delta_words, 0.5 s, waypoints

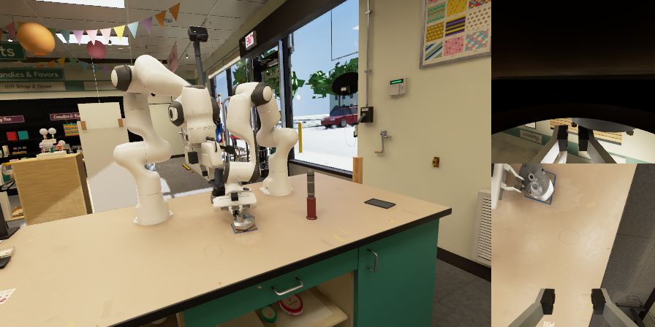R -140 178 808, 3 100 2, 51 0 -86, 42. L -73 414 1039, 7 33 -94, 100 0 8, 11. Camera 1227, -1 18 98, 100 7 0

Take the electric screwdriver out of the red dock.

R right 0 tipaway 0 L right 1 up 13 away 5
